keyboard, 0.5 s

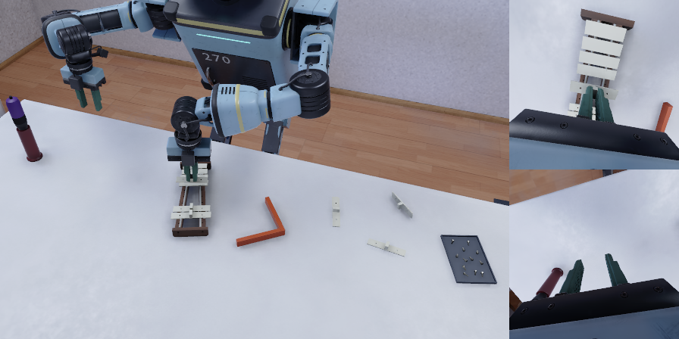R -486 792 1178, -1 100 0, 94 1 -33, 40. L -173 883 963, -2 100 1, 100 2 0, 7. Base. Camera 965, 0 67 75, 100 0 0

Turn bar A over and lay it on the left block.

L> d1 f28 s1 q2 l1 x7
